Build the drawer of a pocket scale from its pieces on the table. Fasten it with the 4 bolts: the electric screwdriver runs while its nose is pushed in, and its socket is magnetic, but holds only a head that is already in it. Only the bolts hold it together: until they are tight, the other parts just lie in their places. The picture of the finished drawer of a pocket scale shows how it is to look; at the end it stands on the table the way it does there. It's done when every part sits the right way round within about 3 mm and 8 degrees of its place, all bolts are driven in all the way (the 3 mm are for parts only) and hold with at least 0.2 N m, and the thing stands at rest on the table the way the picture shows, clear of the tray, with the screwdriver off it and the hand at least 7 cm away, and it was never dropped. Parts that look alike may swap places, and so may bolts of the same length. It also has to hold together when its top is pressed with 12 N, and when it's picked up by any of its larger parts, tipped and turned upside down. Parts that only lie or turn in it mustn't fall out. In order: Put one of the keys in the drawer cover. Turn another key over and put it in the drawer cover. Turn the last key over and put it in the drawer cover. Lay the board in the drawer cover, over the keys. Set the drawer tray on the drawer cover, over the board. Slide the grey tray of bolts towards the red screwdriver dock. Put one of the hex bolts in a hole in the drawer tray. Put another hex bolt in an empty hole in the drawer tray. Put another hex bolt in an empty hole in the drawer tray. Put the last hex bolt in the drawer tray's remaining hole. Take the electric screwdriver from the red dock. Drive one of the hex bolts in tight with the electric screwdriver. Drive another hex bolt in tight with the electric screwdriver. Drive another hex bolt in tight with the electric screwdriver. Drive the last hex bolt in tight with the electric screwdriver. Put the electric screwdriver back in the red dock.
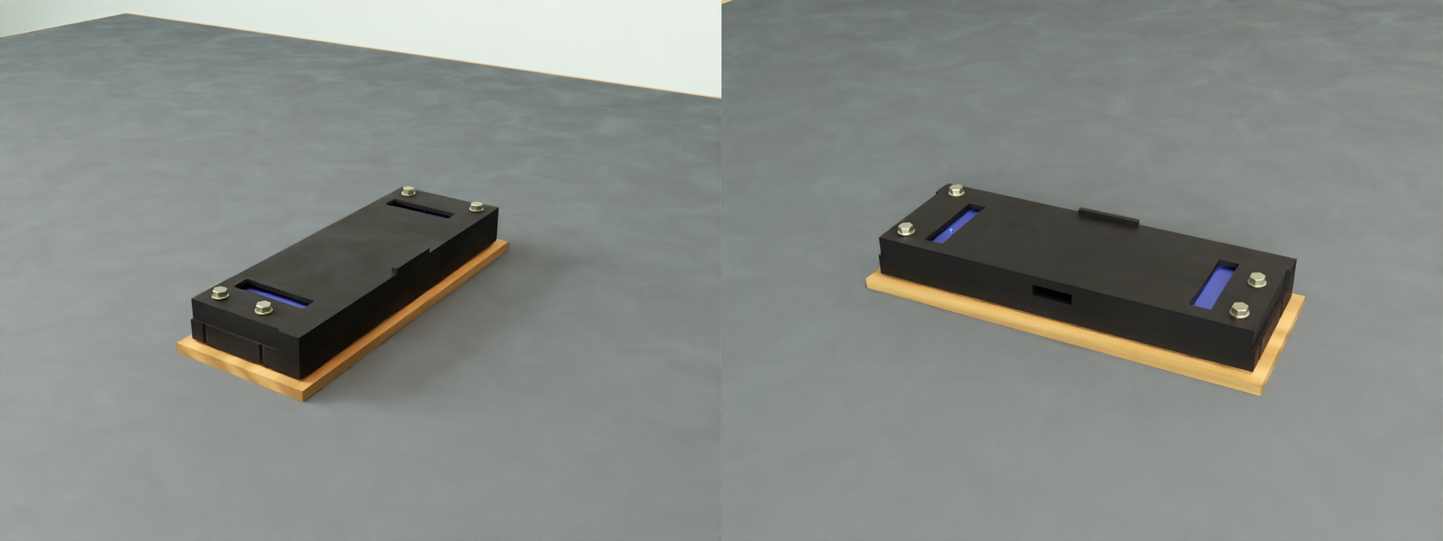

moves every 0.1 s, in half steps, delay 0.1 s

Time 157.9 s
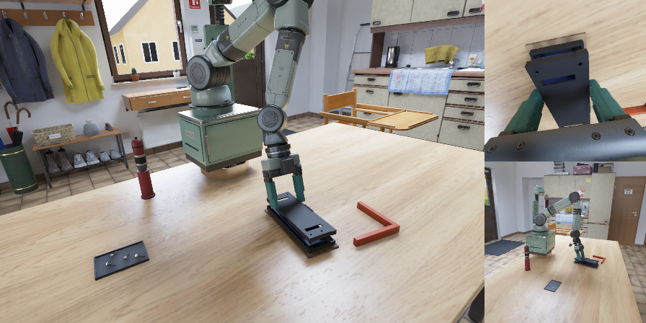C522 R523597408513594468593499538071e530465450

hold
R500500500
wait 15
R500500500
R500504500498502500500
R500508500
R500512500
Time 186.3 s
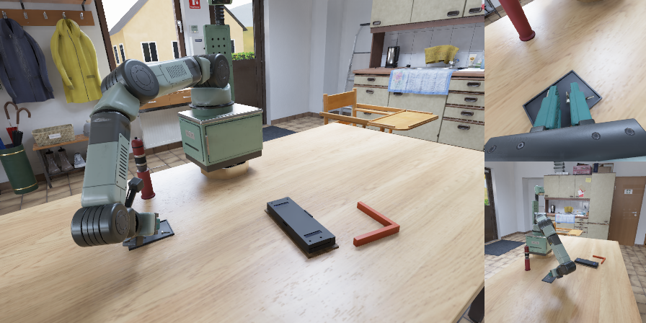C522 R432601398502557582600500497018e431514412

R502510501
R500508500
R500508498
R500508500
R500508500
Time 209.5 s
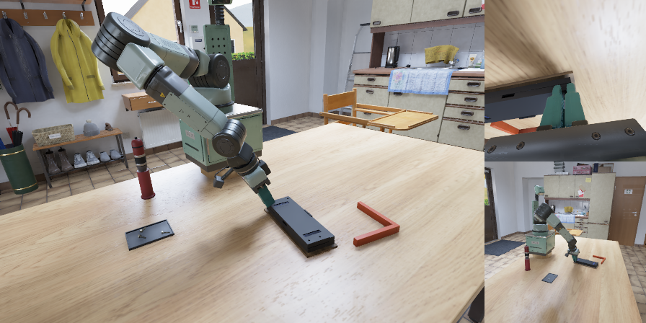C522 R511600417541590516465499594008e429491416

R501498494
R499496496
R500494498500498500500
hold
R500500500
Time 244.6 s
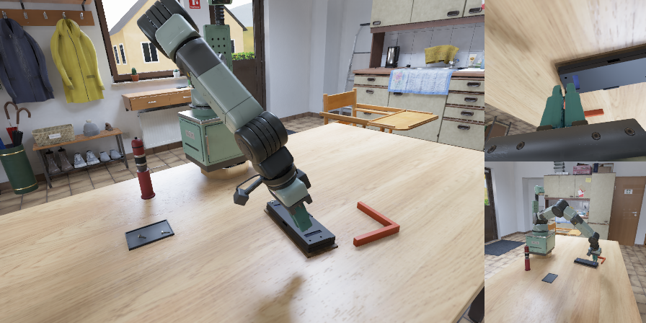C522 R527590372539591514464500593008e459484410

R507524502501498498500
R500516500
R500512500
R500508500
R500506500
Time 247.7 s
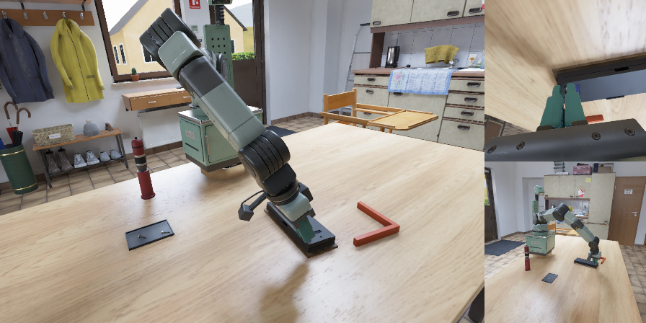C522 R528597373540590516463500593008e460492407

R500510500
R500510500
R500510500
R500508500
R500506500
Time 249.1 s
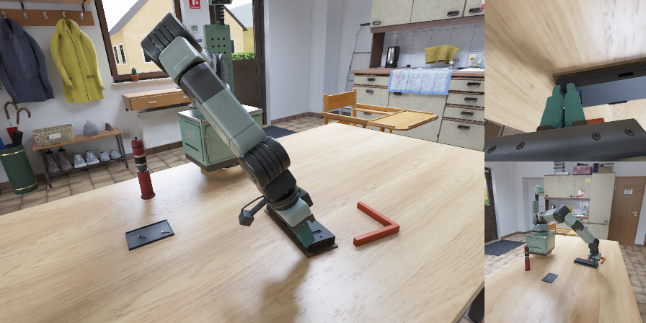C522 R528600373540590516463500593013e460494407

hold
hold
hold
hold
hold
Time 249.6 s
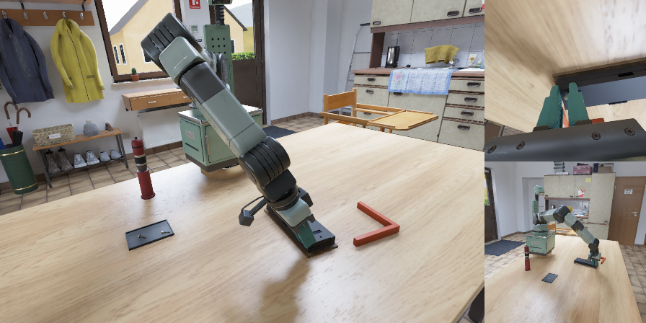C522 R528600373540590516463500593014e460494407

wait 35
R498486500
R496464501
R487450499499510504500
R475452500498524509500
R459468500497538513500
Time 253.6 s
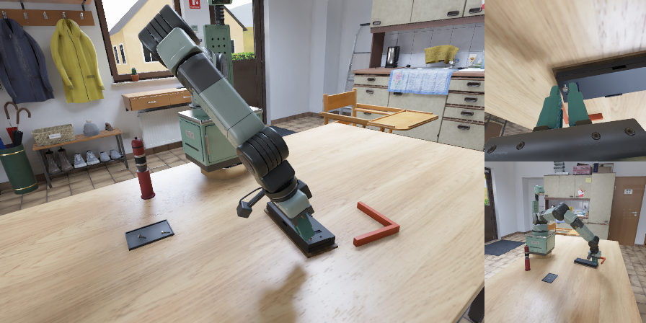C522 R527594373539591515465500594014e459488408

R444486499496548517504
R438498501499554521500
R436500501501558522500
R436500499503560522500
R434498500504562524500
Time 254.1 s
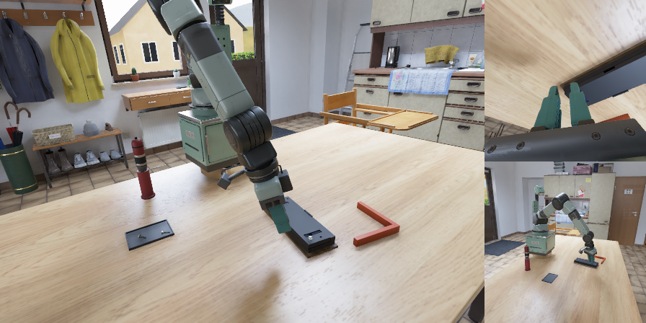C522 R514590373528596499506500600018e464471415

R435500501508560523500
R437500505510560522500
R437500505513560519500
R440500506515560519500
R440502506516560517500
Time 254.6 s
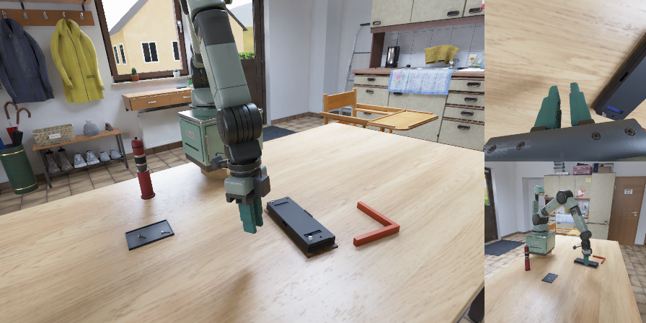C522 R497590373506600496558500581018e476464419

R442502508518560514500
R444500507519558512500
R445500509521560511500
R445502509521560509500
R445502509522560507500
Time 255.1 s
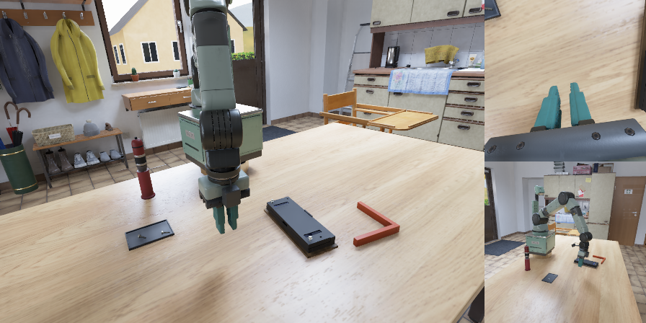C522 R482590375495599512592499540018e479467418

R445502511521560503500
R448500513521558501500
R446500515522560499500
R448500513523560494500
R448502515523560492500
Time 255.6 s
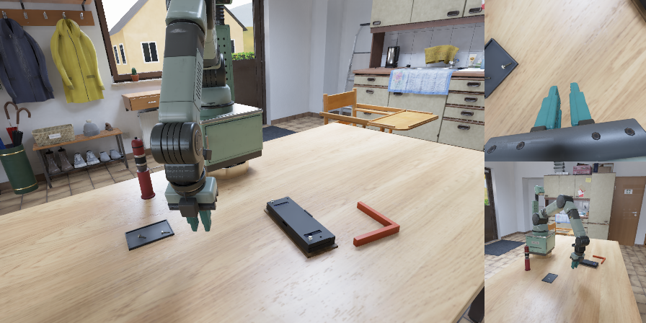C522 R468590377504595532599500486018e471474413

R450502514520558491500
R450502514518558489500
R447502517518560488500
R449502519517560484500
R449502519514560482500
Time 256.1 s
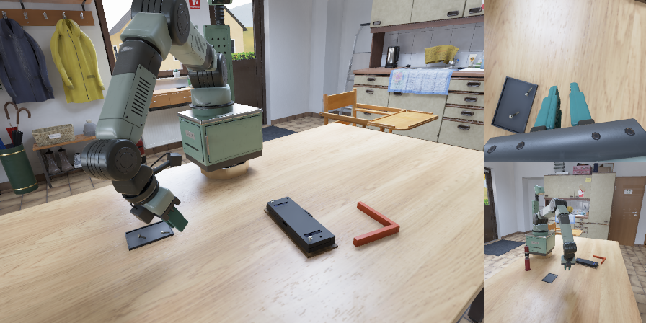C522 R454590381532586539578500437018e453481411

R449502520512560483500
R446502521512560481500
R448502523509560477500
R450500522507560478500
R448500523505560478500
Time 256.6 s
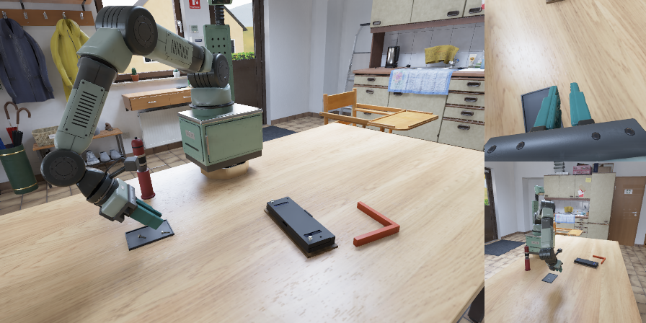C522 R441591386563574522534499406018e432484416

R448500523501560477500
R453506520499552480500
R459516518498546484500
R472528513497534488500
R482536511498520492500
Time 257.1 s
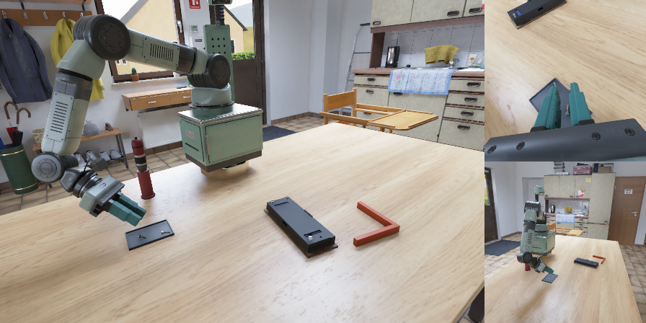C522 R428592391579560488485500401018e412487427

R491534504499510496500
R494528501
R498518500
R500512502
R500508500
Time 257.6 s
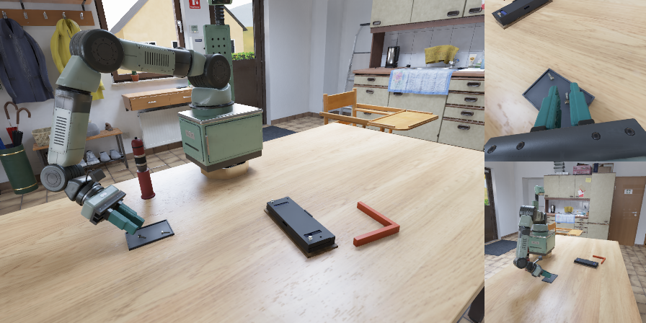C522 R425600392579557479475500403018e407494429

hold
R500504500
hold
hold
hold
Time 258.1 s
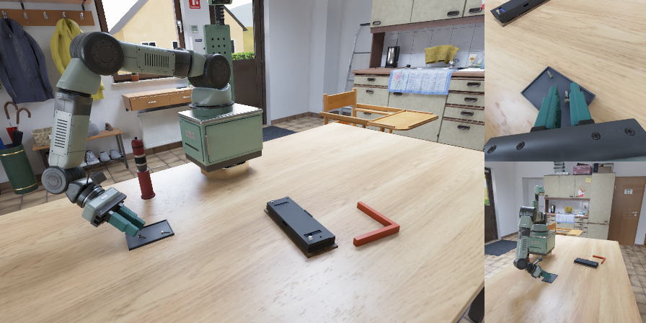C522 R425601392579557479475500403018e407495429

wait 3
R500500500500500500496
R500502500
R502506501500502500500
R502510501
R502510501
R500508500
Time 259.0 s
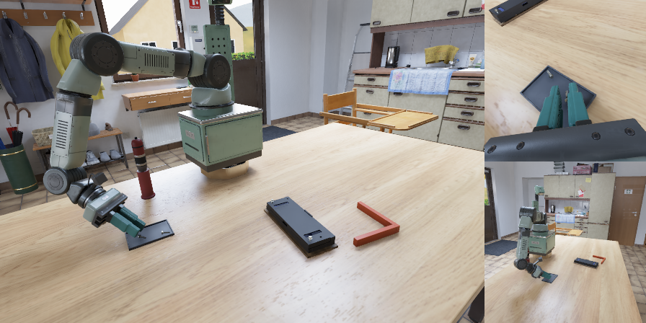C522 R426602393579557478474500403014e407495429

R500508500
R500508500
R500508500
R500506500
R500506500
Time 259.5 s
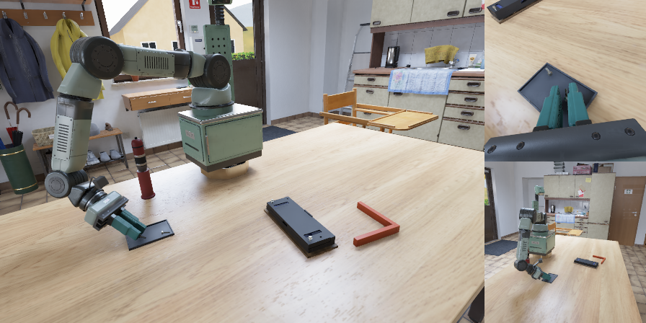C522 R426604393579557478474500403014e406497429

R502506500
R500500500
hold
hold
hold
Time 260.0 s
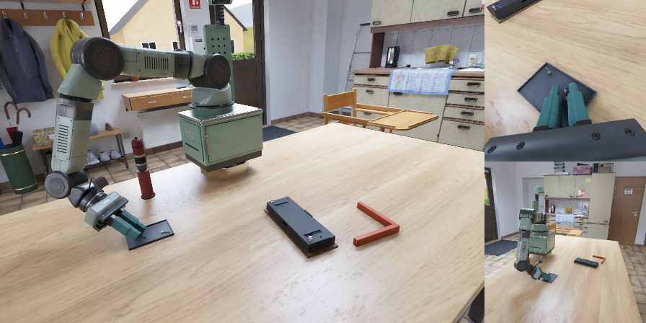C522 R426605393579557478474500403014e406498429

hold
hold
R500500500500500500486
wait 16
R500494500
R502476501
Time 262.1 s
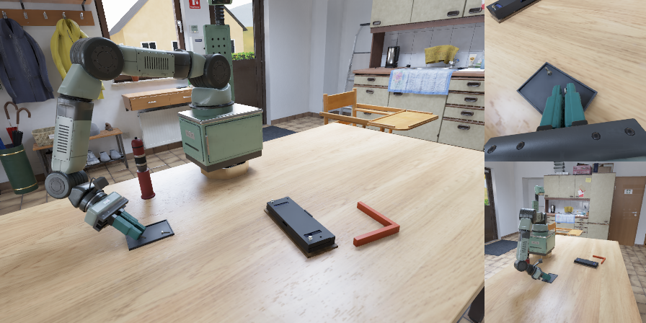C522 R426605393579557478474500403008e406498429

R511456502501496504500
R530444503503488512500
R553448508504478517500
R575464513506468525500
R586482516505462530500
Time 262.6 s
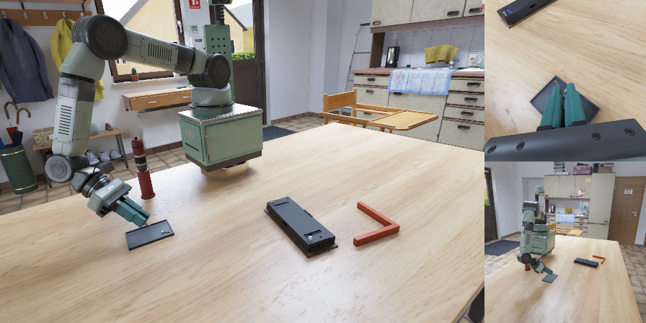C522 R432594394576563485482499402008e413484427

R594490516502460533500
R595492518500458533500
R593492521498458533500
R592494521496460534500
R592494521492458535500
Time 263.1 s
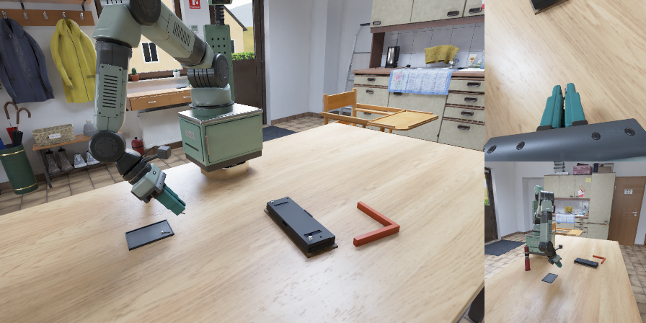C522 R455591399556583510518500402008e440468421

R590494522490458533500
R588494524487456532500
R591494525483456533500
R589494528479454534500
R588492530479454532500
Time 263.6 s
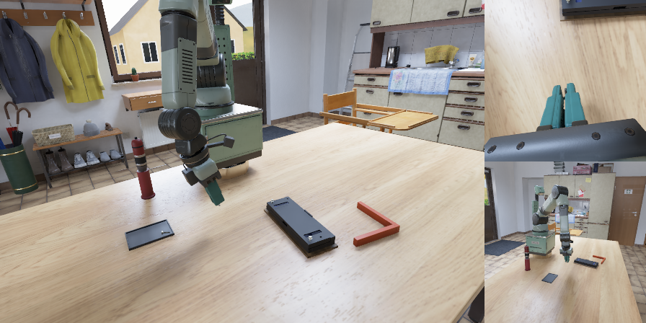C522 R479590405523596515553500415008e471456424

R590492532476454528500
R588494530474456527500
R590494534469454526500
R589496534466452523500
R589496534465452519500
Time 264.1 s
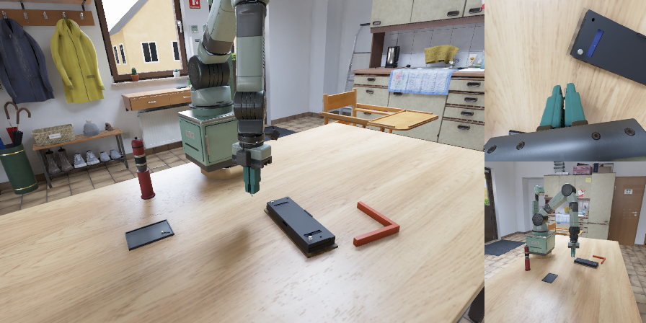C522 R501588414495600495583501444008e505451440

R589498534463452517500
R578502533466456512500
R562510528471464509500
R544522520481476505500
R526530512490486502500
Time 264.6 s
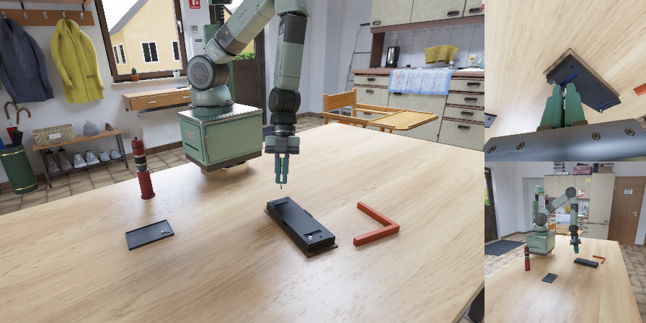C522 R522588422492592462598501480008e531455465

R514530505496494501500
R504522501498498500500
R502514500
R500510500
R500508500
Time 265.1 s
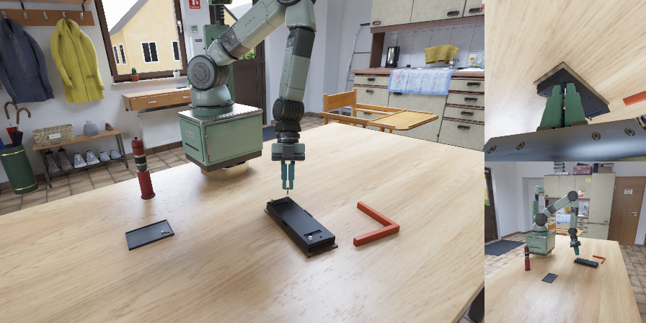C522 R525594424493590457599501487008e537462466

hold
hold
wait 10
R500502500
R500506498
R498508499
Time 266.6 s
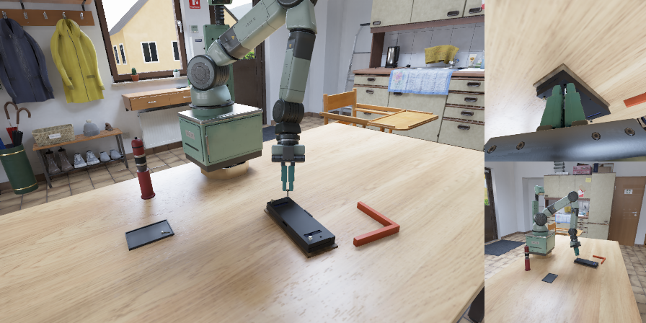C522 R525595424493590457599501487008e537463465

R498508499
R500506500
R500504500
R500502500
hold
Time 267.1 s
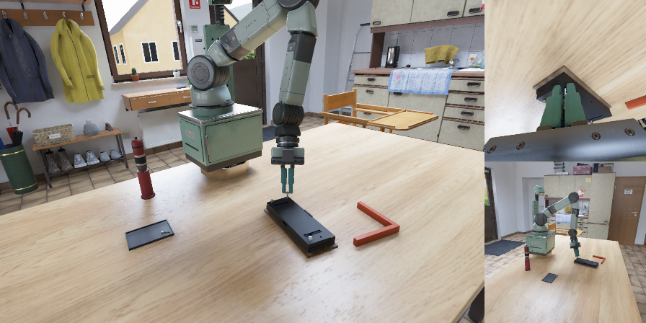C522 R525597424493590457599501487008e538464464

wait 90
R500502500
R500504500
R500506500
R500508500
R500508500
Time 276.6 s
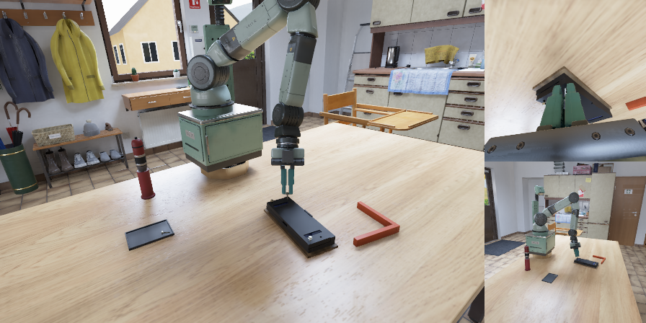C522 R525598424493590457599501487008e538465463

R500508500
hold
R500502500
hold
hold
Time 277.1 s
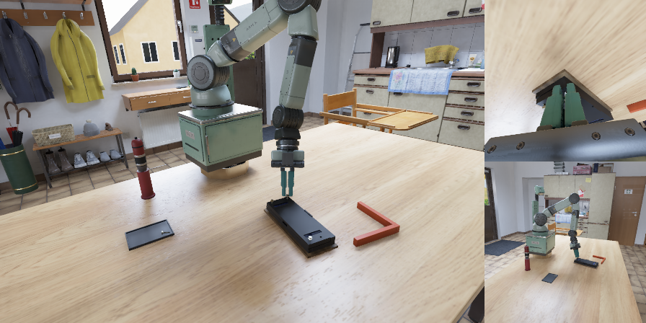C522 R525599424493590457599501487008e538467462

hold
hold
R500500500500500500514
R500500500500500500506
hold
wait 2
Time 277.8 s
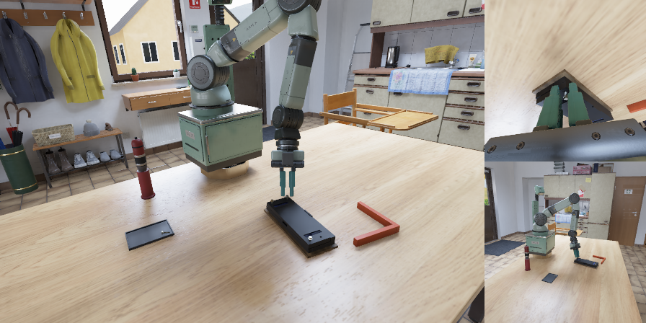C522 R525599424493590457599501487014e539467462

hold
hold
hold
hold
hold
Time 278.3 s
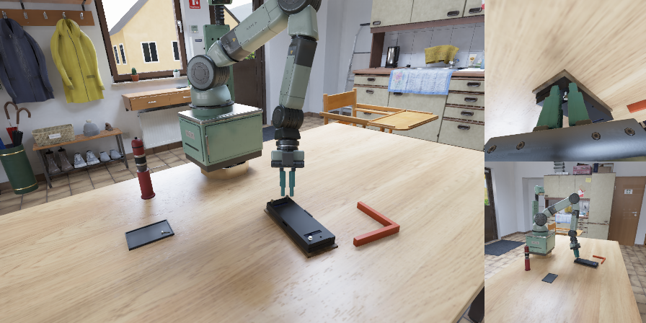C522 R525599424493590457599501487014e539467462

hold
hold
hold
hold
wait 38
R500482498
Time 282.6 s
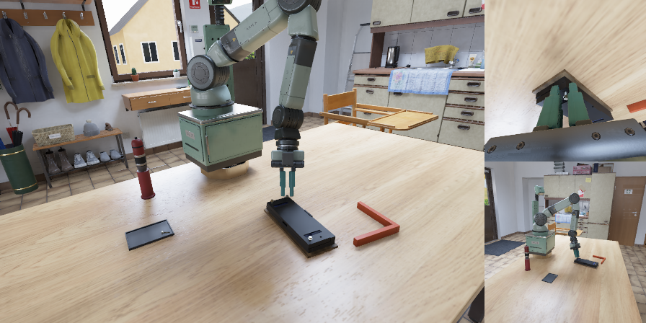C522 R525599424493590457599501487014e539467462

R495460497500502500493
R477452481504510499500
R452460462510518498500
R429476445514526497500
R421492439513528495500
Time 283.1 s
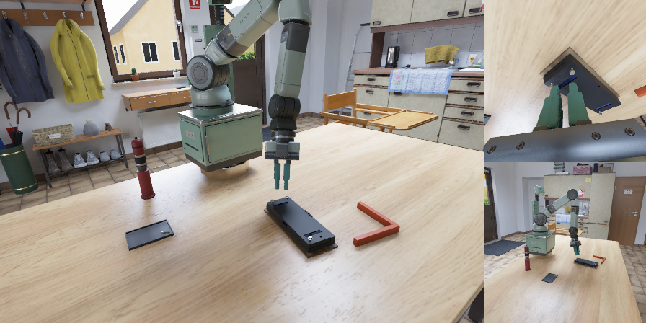C522 R518590418491592461598501478014e532458461

R418502442513530495500
R416504444513530495500
R414504449513530495500
R413504453513530493500
R406502459513530493500
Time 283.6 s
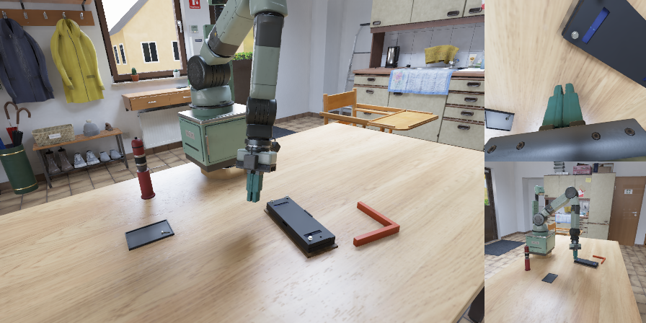C522 R497591403487596476588501453004e513456441

R407502465510528491500
R404504470510528491500
R401504475510528491500
R401504481510528491500
R402504485510528489500
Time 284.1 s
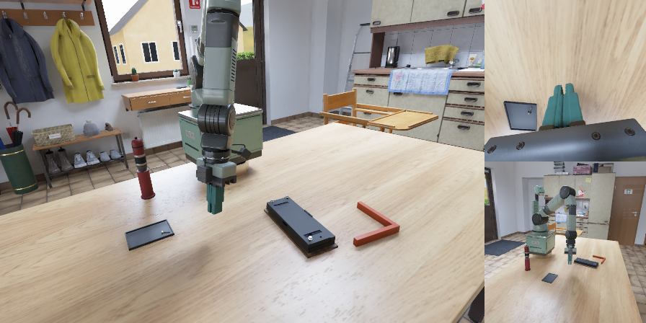C522 R472592395490599489573500432004e490457428

R401504489508528490500
R399506492508528490500
R406512496508526490500
R415520498506524490500
R440530498502516493500
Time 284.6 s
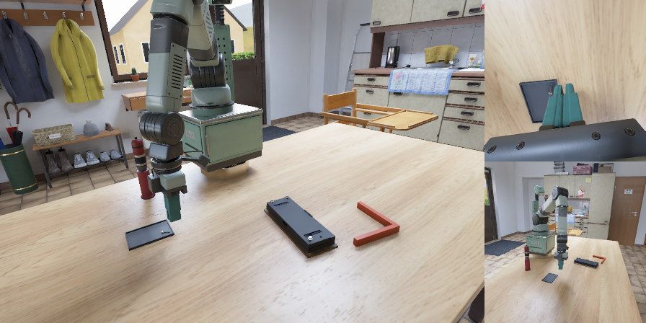C522 R447594392497600499555500416004e466460422

R465538500501508496500
R487532499
R496526499500502500500
R500516498
R500512500
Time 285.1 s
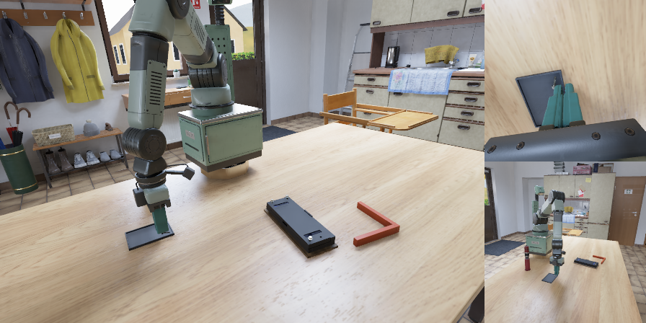C522 R440602391500600500549500413004e456467418

R500506500
R500504502
R502502500
hold
hold
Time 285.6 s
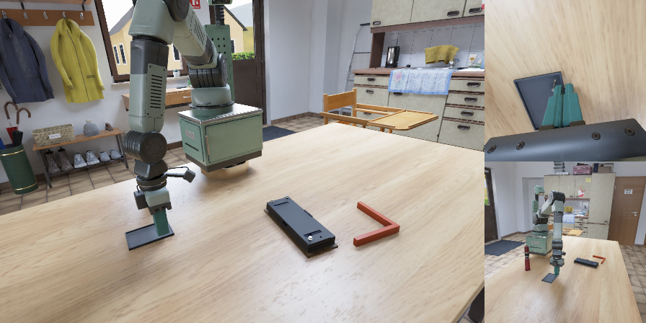C522 R441603391500600500549500413004e456468417

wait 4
R500502500
R500510502
R500516502
R499516504
R497508505
R496504507
